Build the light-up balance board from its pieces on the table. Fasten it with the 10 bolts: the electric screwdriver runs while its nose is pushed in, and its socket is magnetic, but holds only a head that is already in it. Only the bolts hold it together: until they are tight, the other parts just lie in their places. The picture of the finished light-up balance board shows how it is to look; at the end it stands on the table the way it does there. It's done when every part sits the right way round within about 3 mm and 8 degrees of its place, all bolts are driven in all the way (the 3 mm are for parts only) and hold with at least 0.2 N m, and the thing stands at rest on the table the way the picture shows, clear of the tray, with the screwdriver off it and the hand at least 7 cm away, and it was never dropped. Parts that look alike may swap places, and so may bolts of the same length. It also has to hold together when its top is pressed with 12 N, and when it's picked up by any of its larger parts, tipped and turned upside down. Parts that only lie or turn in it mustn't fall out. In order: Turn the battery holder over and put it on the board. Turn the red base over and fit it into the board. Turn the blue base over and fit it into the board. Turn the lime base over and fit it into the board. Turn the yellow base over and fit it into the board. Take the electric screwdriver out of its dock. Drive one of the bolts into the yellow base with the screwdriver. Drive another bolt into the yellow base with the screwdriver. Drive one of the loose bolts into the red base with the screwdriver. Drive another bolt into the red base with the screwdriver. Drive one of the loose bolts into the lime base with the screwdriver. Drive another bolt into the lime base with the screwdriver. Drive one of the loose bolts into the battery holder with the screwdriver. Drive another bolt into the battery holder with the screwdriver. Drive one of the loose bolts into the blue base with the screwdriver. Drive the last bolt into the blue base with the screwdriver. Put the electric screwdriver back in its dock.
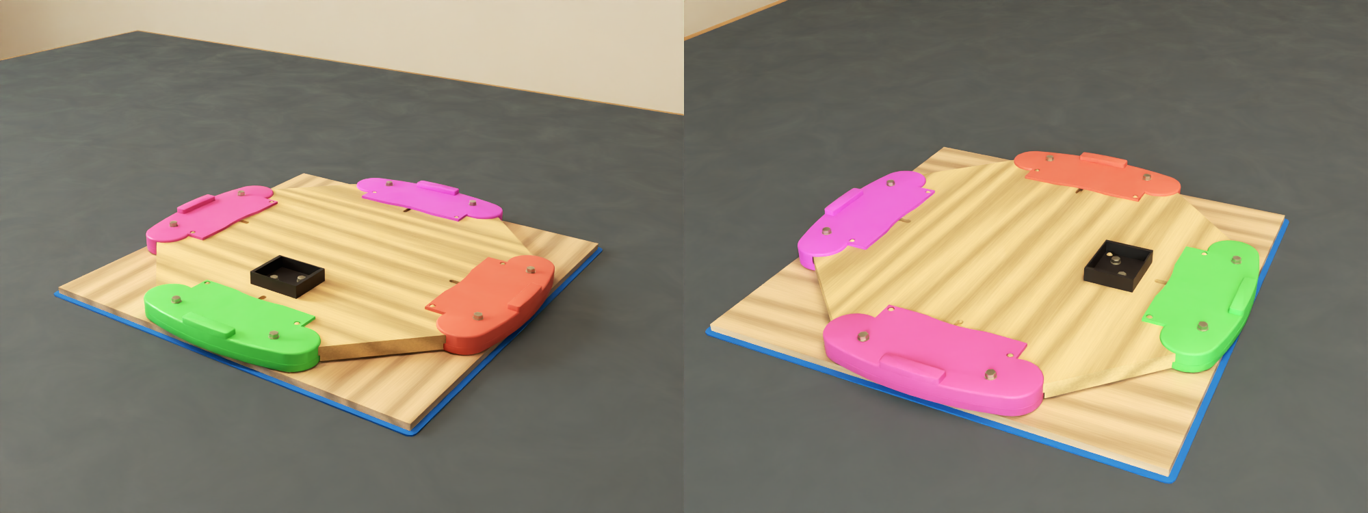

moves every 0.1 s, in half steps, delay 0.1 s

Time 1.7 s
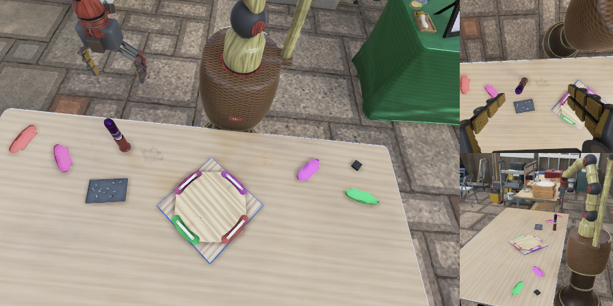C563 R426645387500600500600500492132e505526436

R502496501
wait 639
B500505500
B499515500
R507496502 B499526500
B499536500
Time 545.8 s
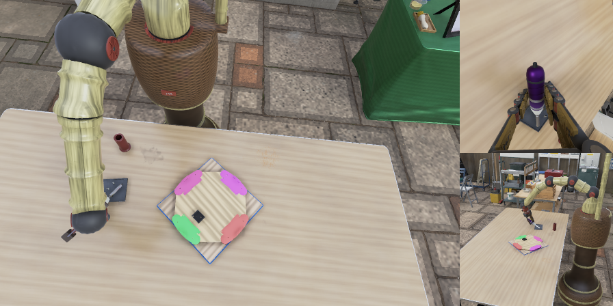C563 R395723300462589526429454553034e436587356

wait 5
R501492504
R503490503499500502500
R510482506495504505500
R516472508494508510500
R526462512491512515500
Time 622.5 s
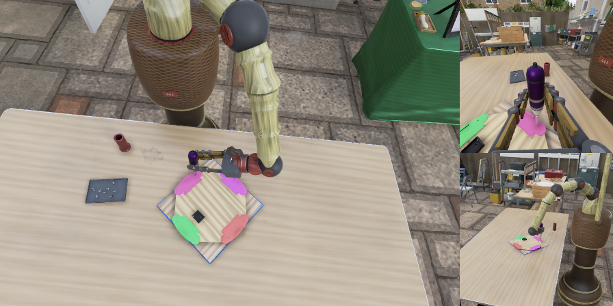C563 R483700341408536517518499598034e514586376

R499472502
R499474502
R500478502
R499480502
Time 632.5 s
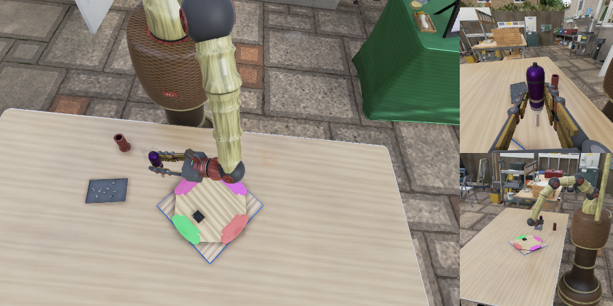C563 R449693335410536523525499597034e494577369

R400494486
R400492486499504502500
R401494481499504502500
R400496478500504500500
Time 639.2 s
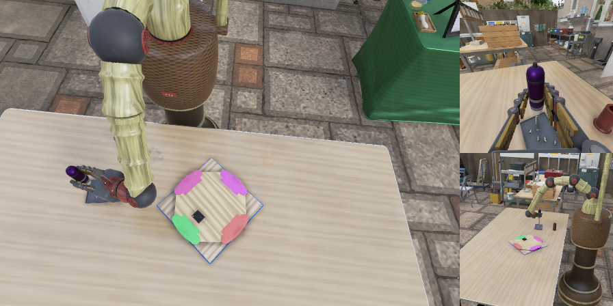C563 R387700324412536531533500594034e451585358

R508502498500502502500
R508504498
R506508500
R502506501
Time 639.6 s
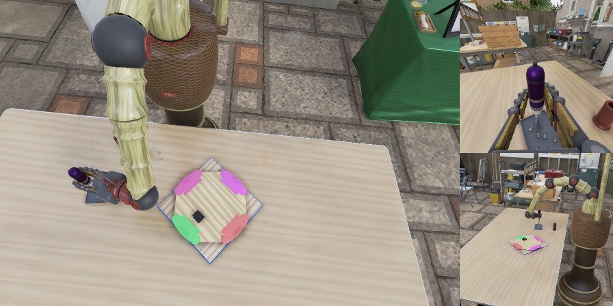C563 R389702323412535532534500594034e452588357

R500504502
R499502502
R499500502
R500500502
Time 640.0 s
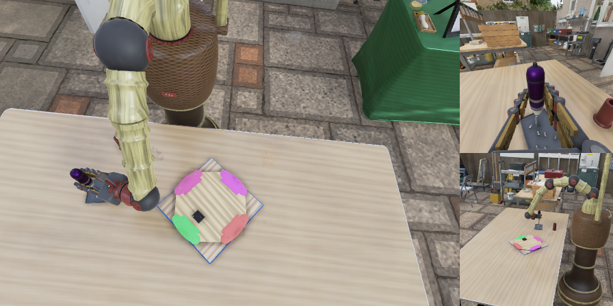C563 R389703323412535532534500594034e452589357

R501500504500496500500
R500500508500492500500
R499500513500486498500
R499500519500482498500
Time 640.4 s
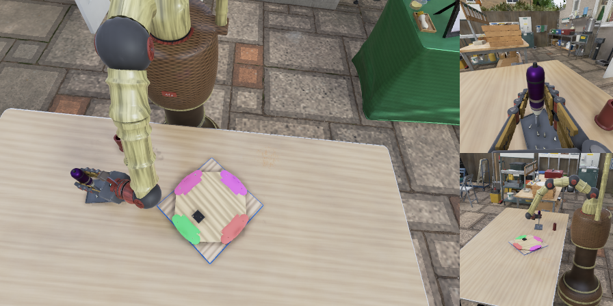C563 R389703323410535527529500596034e453588358

R499498521501478498500
R498498523502478500500
R497498521502478500500
R497500519502478500500
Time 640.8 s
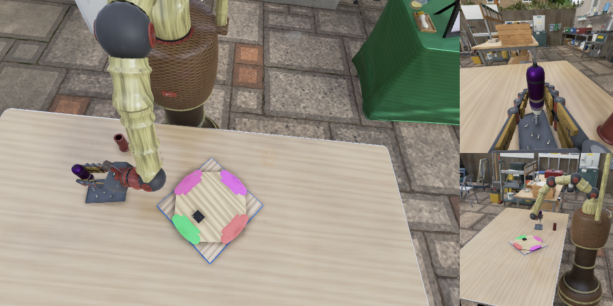C563 R389703327408536514515500599034e454583360

R499500519502480500500
R498500517500484500500
R497498513500488500500
R496496509
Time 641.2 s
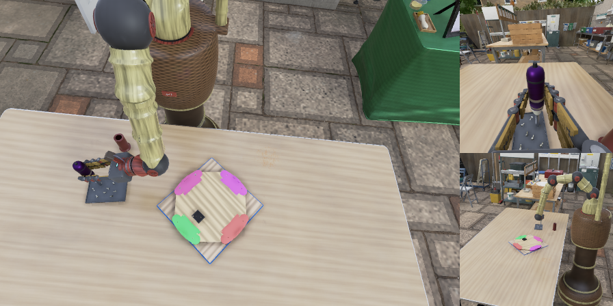C563 R389703330406535500501501600034e454580363

R497494505
R498492500
R498488500
R499484502
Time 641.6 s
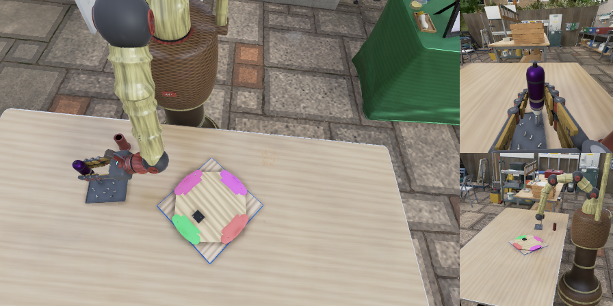C563 R389703330407536499499500600034e454578364

R499484502500500500500
R498486500502500500500
R497490495504498499500
R495492489509494496500
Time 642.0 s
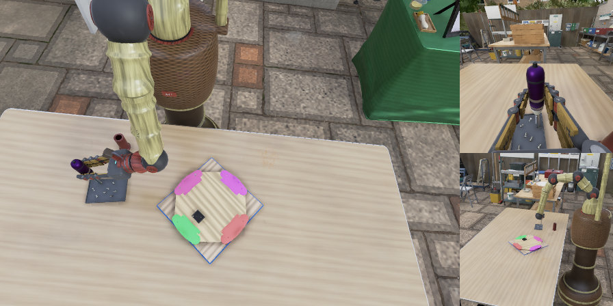C563 R389701330407536500499499600034e454576364

R493492481515488492500
R489492474520484491500
R490496467524482490500
R489500466526480487500
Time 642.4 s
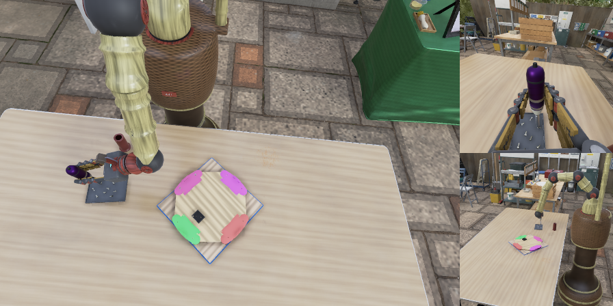C563 R387700324410543496488484598034e451573365

R491502465526478487500
R493504465526478487500
R495506464528478487500
R495508464528480487500
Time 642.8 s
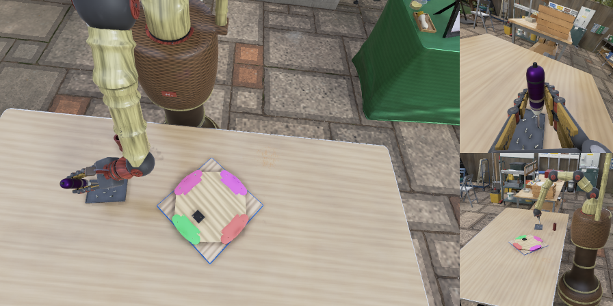C563 R386702317414551492473470591034e449570365

R498510466526480487500
R500512465526478487500
R500514467528478487500
R501516469528478487500
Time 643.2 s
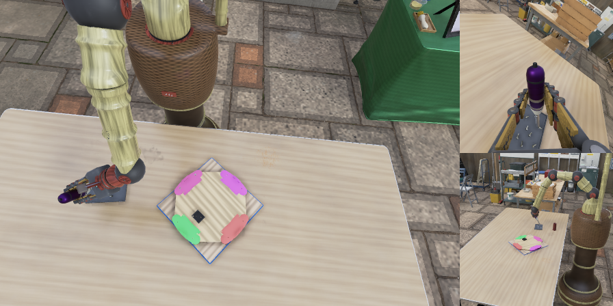C563 R385705309421561491456455578034e445569363

R503516470526478487500
R505518470526478487500
R505518470526480487500
R508520473528480487500
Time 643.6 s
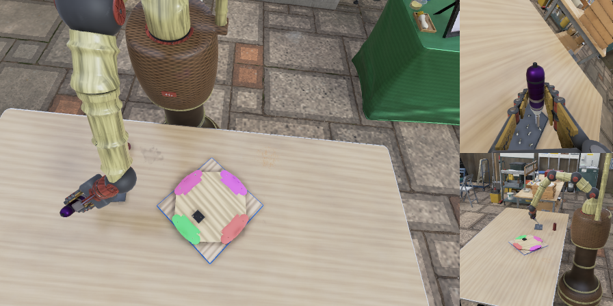C563 R386710302429570492441446560034e443571361

R509522477528478487500
R513522478526478487500
R514522480526478487500
R514524480526478487500
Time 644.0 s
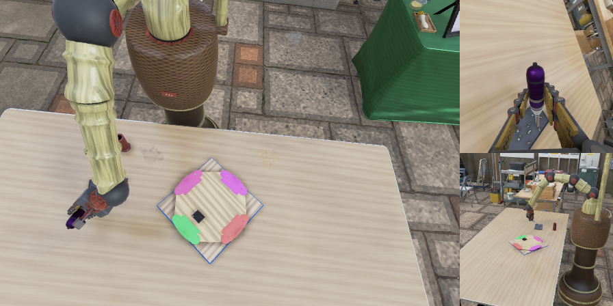C563 R388716297437577497428442539034e441575358

R510524483524480488500
R510520489520484491500
R507514494515488494500
R505506497509492496500
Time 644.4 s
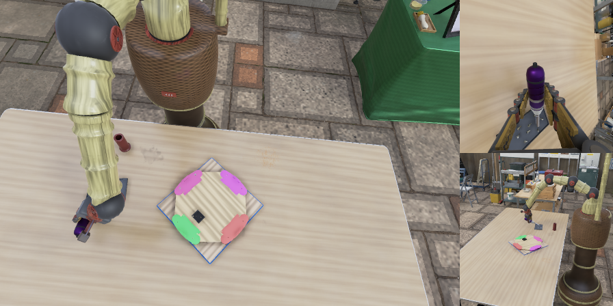C563 R390722293443582503420443519034e439580355

R504502499
hold
hold
hold
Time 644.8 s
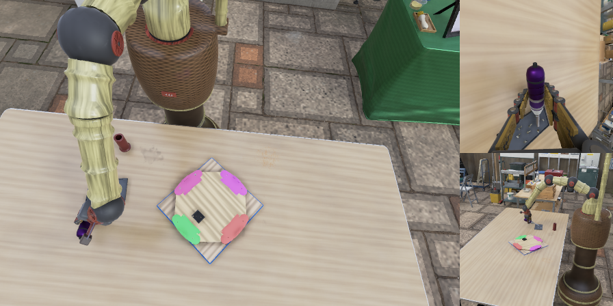C563 R391723292444583504418444515034e439582355

R501494504502500500500
hold
R500494502
hold
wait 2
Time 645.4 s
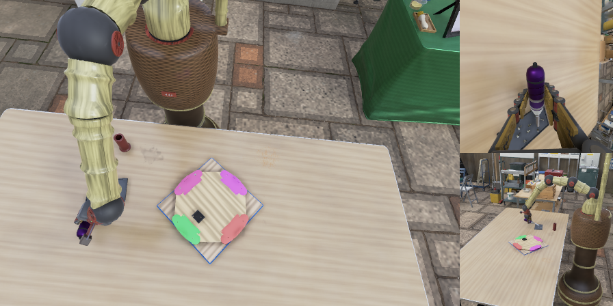C563 R391723292444583504418444515034e439583354

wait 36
R500496510
R502498516
R503500520
R500502518
R500502516
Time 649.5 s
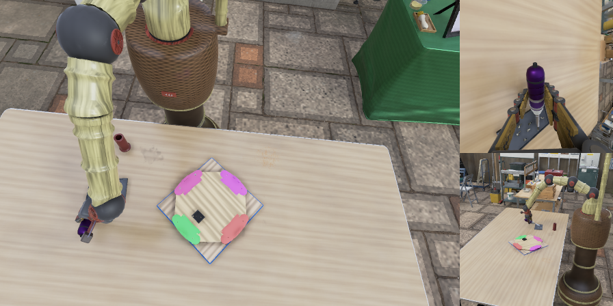C563 R391724294444583504418444515034e439582355

R499500513
R500496508
R500496508
R500496510
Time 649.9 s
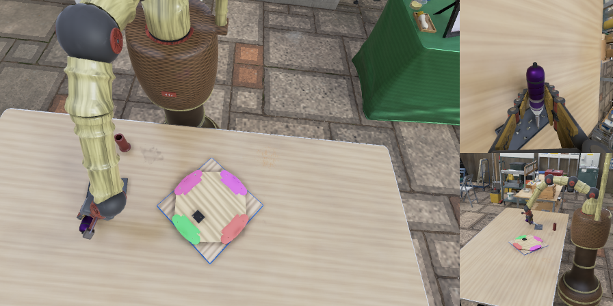C563 R391725297444583504418444515034e439581355

R501496512
R501494512
R500494510
R500494510
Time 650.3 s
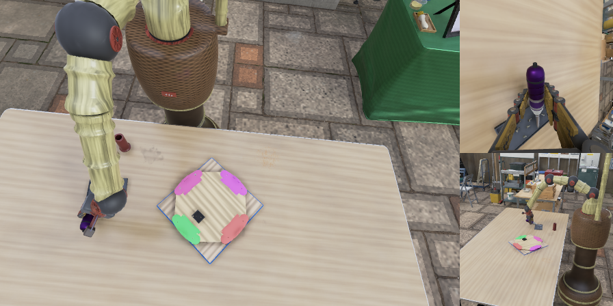C563 R391725299444583504418444515034e439580356

R500494508
R500496508
R498496507
R500496506
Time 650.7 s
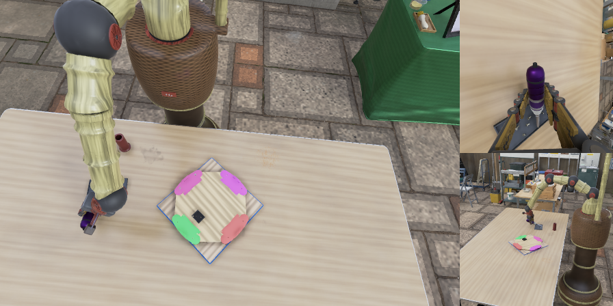C563 R391725300444583504418444515034e439580356

R500496506
R500498508
hold
hold
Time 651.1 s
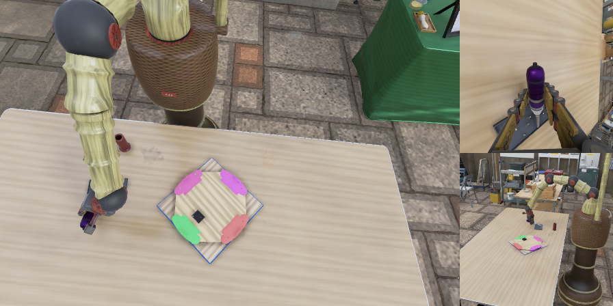C563 R391725300444583504418444515034e439580356

hold
R501496504500500500500
R500494502
R501492498
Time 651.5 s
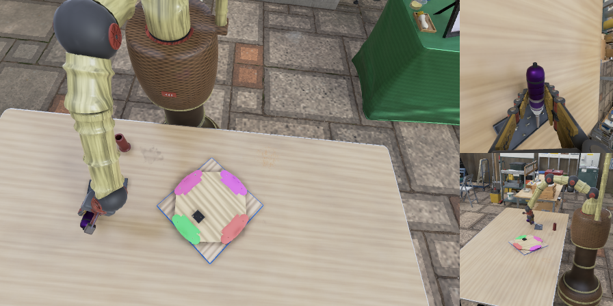C563 R391725300444583504418444515034e439580356

R500490492
R502488485
R502488483
R502490483
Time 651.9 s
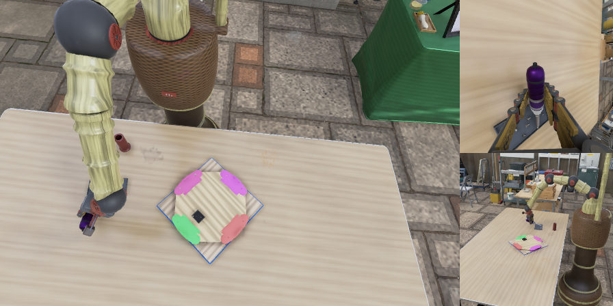C563 R391724298444583504418444515034e439580356

R502490485
R502492491
hold
hold
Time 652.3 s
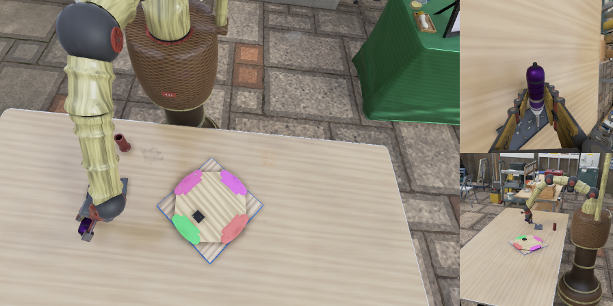C563 R392723295444583504418444515034e440581355

hold
hold
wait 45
R493494504500506500500
R485496508500512500500
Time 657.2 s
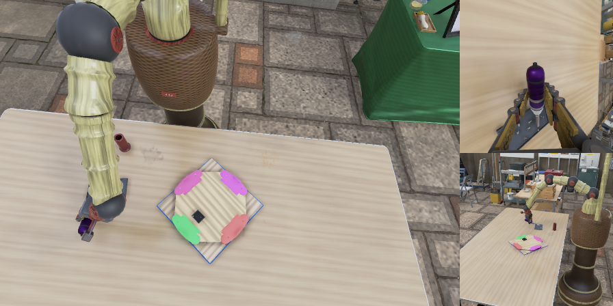C563 R391723295444583504418444515034e440581355

R480498509500516500500
R480500509500516500500
R484498510500510502500
R493498514
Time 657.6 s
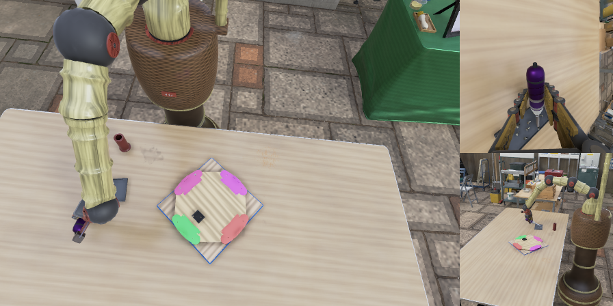C563 R387724296445583511420444524034e437583355

R499500515
R501498512
R502496510
R502496508
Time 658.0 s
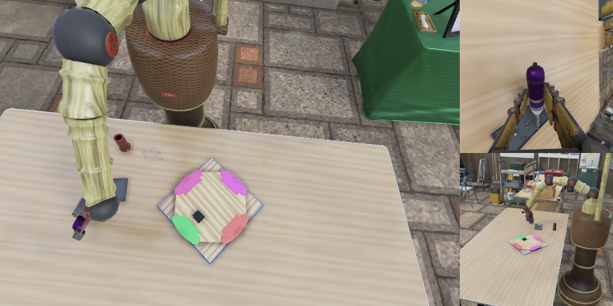C563 R387725298445583511421444524034e436584355

R500498510
R501498512
R500496510
hold
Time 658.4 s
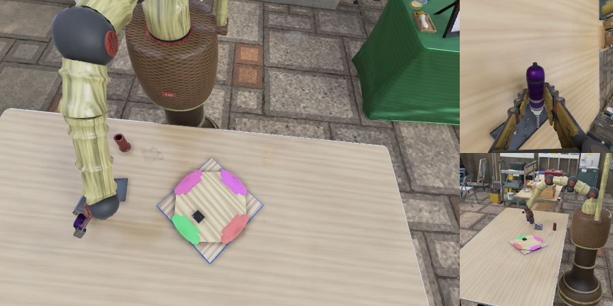C563 R387725300445583511421444524034e436583355

R500496506
R501496506
R501494504
hold
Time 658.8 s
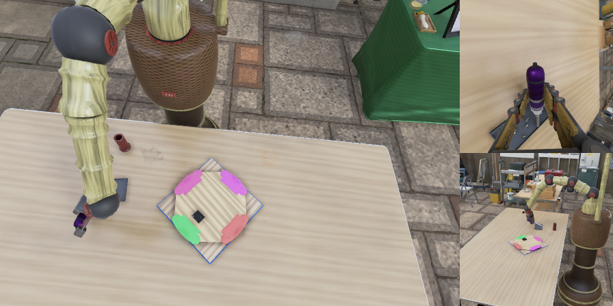C563 R387725301445583511421444524034e436583355

R499492502
R500492498
R500490494
R501490489
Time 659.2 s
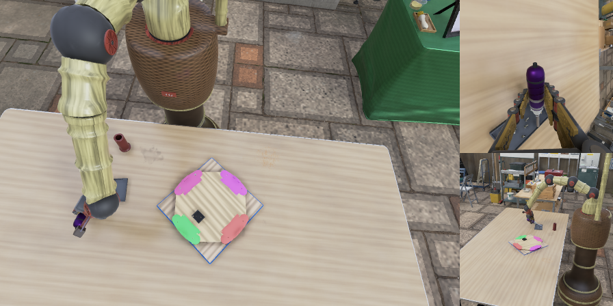C563 R387725300445583511421444524034e436582355

R501490485
R499490486
R498488484
R499488486
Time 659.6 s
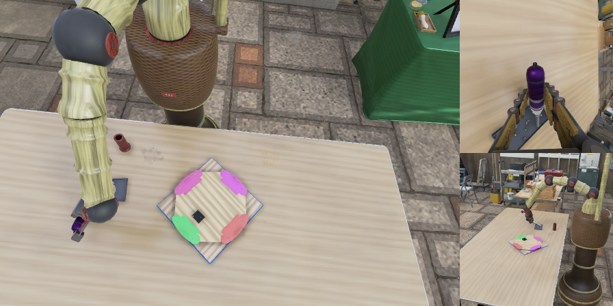C563 R387724297445583511421444524034e436584355

R500490492
R501494498
hold
hold
hold
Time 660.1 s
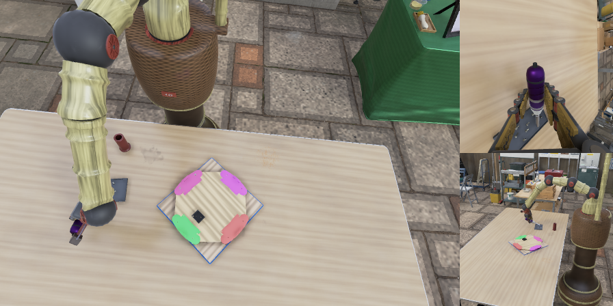C563 R387723295445583511421444524034e437584354

hold
hold
hold
hold
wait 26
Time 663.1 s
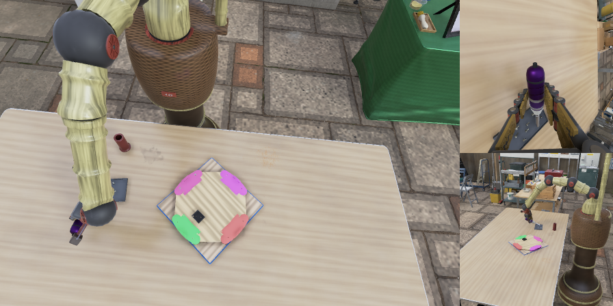C563 R387723295445583511421444524034e437584354

hold
hold
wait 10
R503490503498502500500
R510486506496502501500
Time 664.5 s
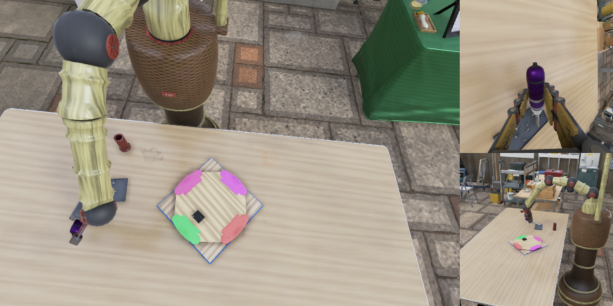C563 R387723295445583511421444525034e437584354

R523478509493504504500
R538470513489508507500
R558460518486512510500
R574454525483516513500
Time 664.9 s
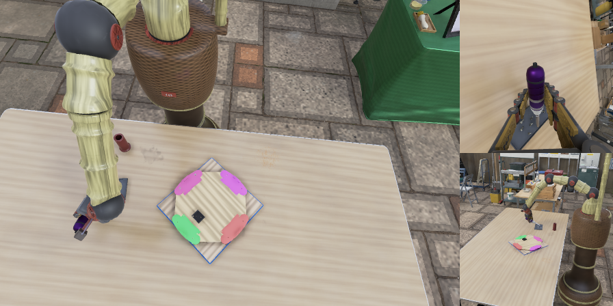C563 R394718297442581507425443533034e443577356

R583452529479518514500
R586454530479518514500
R588456532479518514500
R590458531479520514500
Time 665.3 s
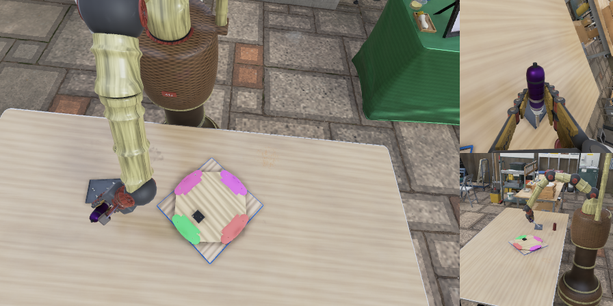C563 R410710302435576503434443549034e453570358

R588458532479520514500
R589462534479518514500
R587464536479518514500
R588468538479518514500
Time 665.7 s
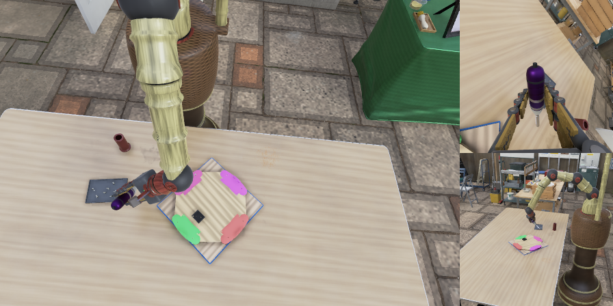C563 R429702309428569499448447566034e469564363

R587470536478518512500
R585472536478518512500
R585474535479518514500
R587478536481518513500
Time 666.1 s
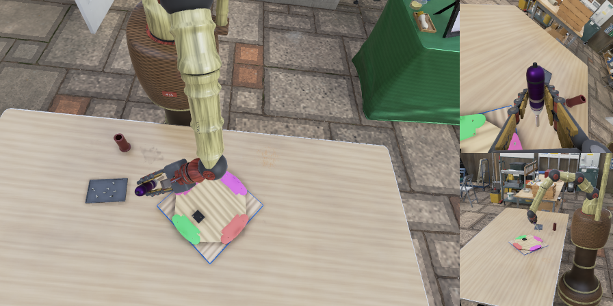C563 R448696316422562498462455581034e484562368

R590480537481518513500
R591480535478516512500
R593480535478516512500
R591482535479518514500
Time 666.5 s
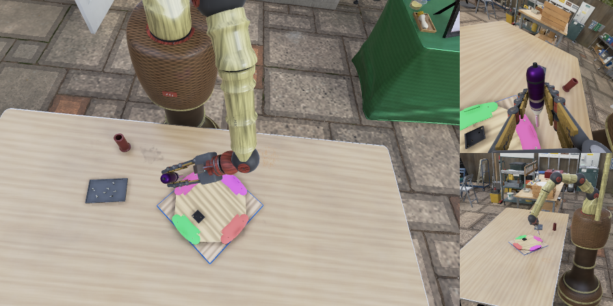C563 R468693323416554498476466591034e499564373

R592486537481518513500
R592488537480518511500
R590490539480516511500
R590490539480516511500
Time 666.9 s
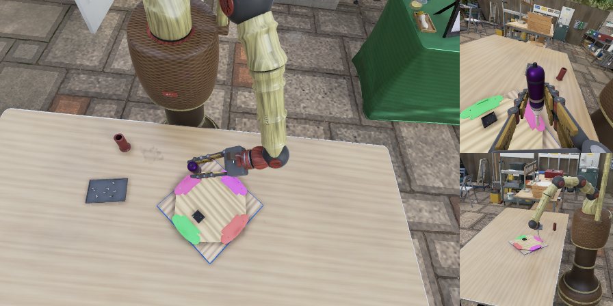C563 R488690330411546501490479597034e513570378

R589492536481516513500
R588494532480516511500
R576502531484514510500
R560506526485512508500
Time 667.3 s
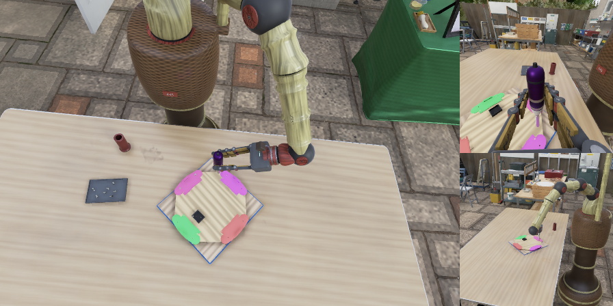C563 R509690338408538505503494600034e528581384

R540514521491510506500
R526516514495506503500
R510514508
R503508503
